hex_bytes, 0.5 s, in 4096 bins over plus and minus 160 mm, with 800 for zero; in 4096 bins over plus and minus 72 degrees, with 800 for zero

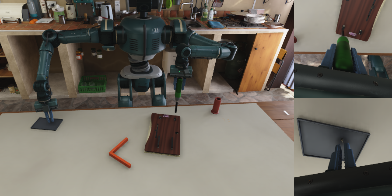R -544 755 892, 5 99 -14, 94 0 35, 8. L 187 548 940, 0 100 0, -99 0 11, 32. Base. Camera 1543, 1 55 83, 100 -2 0

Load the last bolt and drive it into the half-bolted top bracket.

81E80F863800800800D64800800800800800800FFA800800800
